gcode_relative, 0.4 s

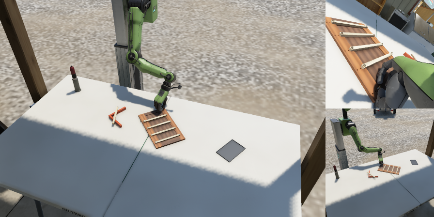R 357 -529 13, 0 -1 -100, -37 -93 1, 1, tips 13 35 105, 24 58 107, 6 44 76, -10 41 68. Base. Camera 822 -1827 1197, -25 72 -65, 95 33 -1

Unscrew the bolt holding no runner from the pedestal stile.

G91 G1 X0.0 Y0.0 Z0.0 A0.0 B0.0 C0.0 S0.0
M100 (thumb) 2.3 4.7 -0.5
M100 (index) -1.1 -6.4 -0.4
